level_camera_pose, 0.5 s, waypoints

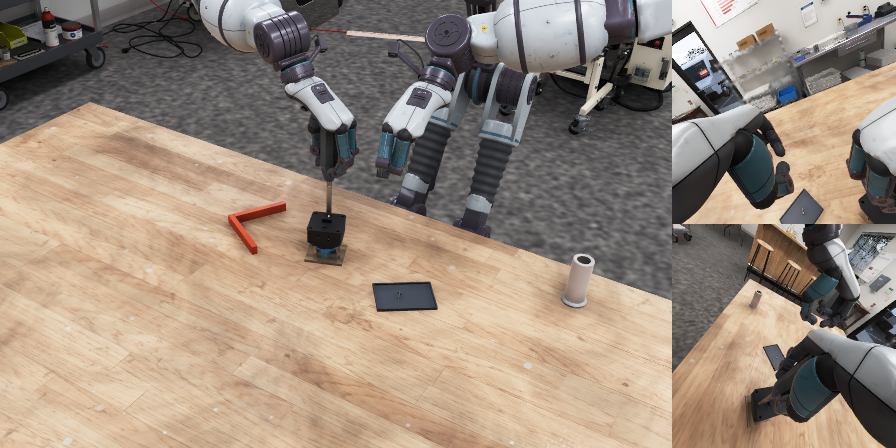R 7 737 1304, -1 100 1, 69 1 -73, 25, tips 21 33 153, 34 78 154, 9 79 154. L 111 686 1175, -20 98 -10, 35 16 92, 2, tips 24 -42 133, 27 -74 136, 9 -54 93. Base. Camera 1699, 1 56 83, 100 -3 0
R502684576499600501569501427025t500500500i500500500m500500500 L528672544480598490535516592002t500500500i500500500m500500500 B500500500

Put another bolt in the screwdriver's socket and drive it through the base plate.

R502688576499600501569501427010t504533489i497482493m499487495 Lt500499500
